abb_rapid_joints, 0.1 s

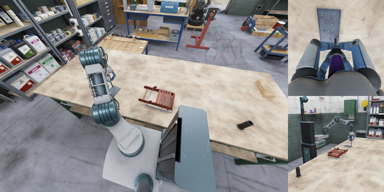R joints 29 30 42 79 -1 59 -3, 451 -472 121, 0 1 -100, 58 -81 -1, 22, tips 0 -21 156, 21 0 156, 0 20 156, -20 0 155. Torso joints 576. Base. Head -75 54. Camera -41 92 778, 15 -57 -81, -97 -26 0
MoveAbsJ [28.8,29.5,41.7,79.5,-0.9,59.3,-3.1], vmax, fine, tool0;
g_MoveTo 21.9;
Set_thumb [0.0,-20.6,155.7];
Set_index [20.8,0.0,155.9];
Set_middle [0.0,20.3,155.7];
Set_ring [-20.2,0.0,154.7];
Set_torso [575.6];
Set_base [0.0,0.0,0.0];
Set_head [-75.0,54.0];

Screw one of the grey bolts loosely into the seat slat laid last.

MoveAbsJ [28.9,29.3,42.0,78.7,-1.4,59.6,-2.6], vmax, fine, tool0;
g_MoveTo 7.2;
Set_thumb [1.0,3.3,142.7];
Set_index [-20.2,-9.0,124.9];
Set_middle [3.0,-11.7,133.7];
Set_ring [15.8,-9.0,127.7];
Set_base [0.1,0.0,0.0];
